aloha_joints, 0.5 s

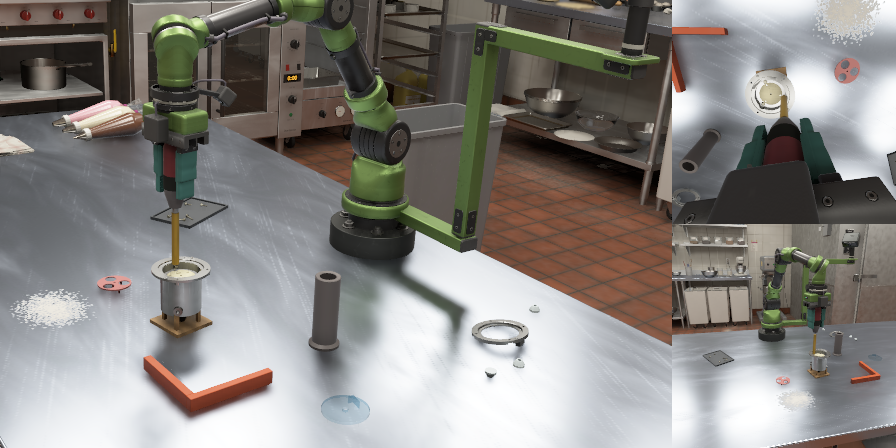R joints -11 29 1 72 -28 94 -31, 477 95 221, 1 0 -100, 25 -97 0, 36. Camera 1037 1230 657, -57 -74 -36, -81 59 6
[-0.190, 0.510, 0.010, 1.260, -0.490, 1.633, -0.538, 0.38]

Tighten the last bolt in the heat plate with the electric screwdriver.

[-0.192, 0.517, 0.010, 1.280, -0.481, 1.596, -0.520, 0.27]
